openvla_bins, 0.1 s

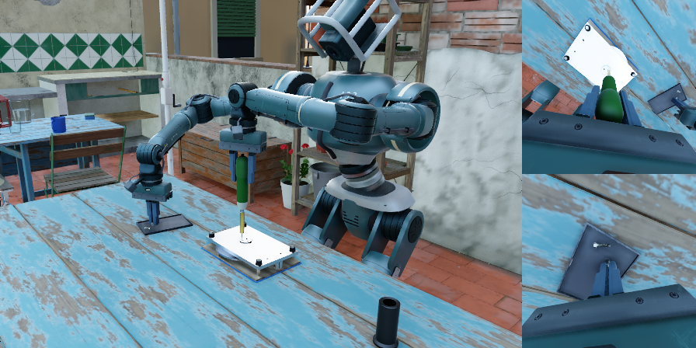R -325 141 1401, 0 96 29, -96 -9 28, 3. L -47 9 1181, -2 96 28, -94 -12 32, 34. Base. Camera 567, 1 -96 -30

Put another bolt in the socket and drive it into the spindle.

128 128 128 128 128 128 0 129 129 127 128 128 128 0 128 128 128
